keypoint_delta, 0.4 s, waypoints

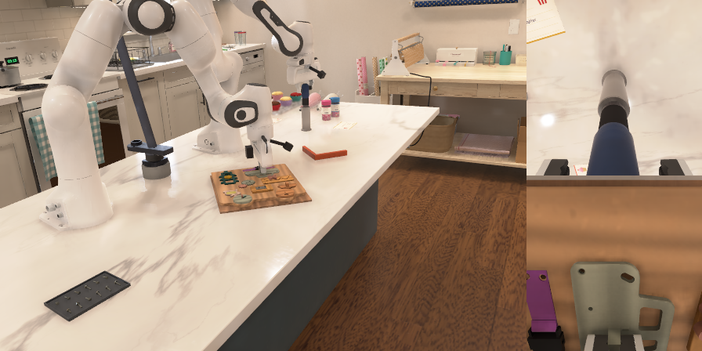R -34 530 1494, 0 100 0, 20 0 -98, 7. L 164 376 2086, 0 100 0, -68 0 -74, 64. Camera 567, -2 35 94, 100 6 0

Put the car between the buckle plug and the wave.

R500500500501500494499500506 L500506500500500500500500500
